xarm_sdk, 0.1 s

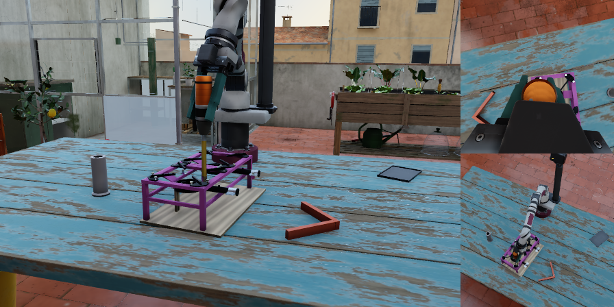R 602 81 252, 41 -14 -90, -32 -95 1, 34. Camera 1343 339 364, -94 -25 -24, -26 97 1
arm.set_servo_cartesian([602.1, 80.6, 252.1, 179.6, -25.8, -18.5])
arm.set_gripper_position(366)

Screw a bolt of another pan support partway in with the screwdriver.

arm.set_servo_cartesian([601.7, 81.6, 252.1, 179.6, -25.8, -18.5])
arm.set_gripper_position(1)
